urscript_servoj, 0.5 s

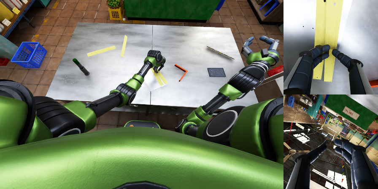R joints 40 2 136 -10 -28 -111, 529 -518 1212, 98 -18 -2, 14 81 -56, 19, tips 0 -19 146, 12 17 147, -12 17 147. L joints -28 33 61 21 -59 146, 632 -115 789, 0 0 -100, 54 -84 0, 5, tips 0 11 145, 12 -10 146, -12 -11 146. Torso joints 580. Base. Camera 89 1 1559, 36 2 -93, 6 -100 0
servoj([0.6973, 0.0352, 2.3747, -0.1741, -0.4868, -1.9391]) # right
rq_move(216) # right
set_thumb([0.000, -0.019, 0.146]) # right
set_index([0.012, 0.017, 0.147]) # right
set_middle([-0.012, 0.017, 0.147]) # right
servoj([-0.4935, 0.5750, 1.0645, 0.3701, -1.0312, 2.5433]) # left
rq_move(245) # left
set_thumb([0.000, 0.011, 0.145]) # left
set_index([0.012, -0.010, 0.146]) # left
set_middle([-0.012, -0.011, 0.146]) # left
set_torso([0.580])
set_base([0.000, 0.000, 0.0000])

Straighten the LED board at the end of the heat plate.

set_middle([-0.012, 0.018, 0.147]) # right
servoj([-0.4859, 0.5912, 1.0571, 0.4135, -1.0712, 2.4650]) # left
rq_move(251) # left
set_thumb([0.000, 0.010, 0.145]) # left
set_index([0.012, -0.009, 0.146]) # left
set_middle([-0.012, -0.010, 0.146]) # left
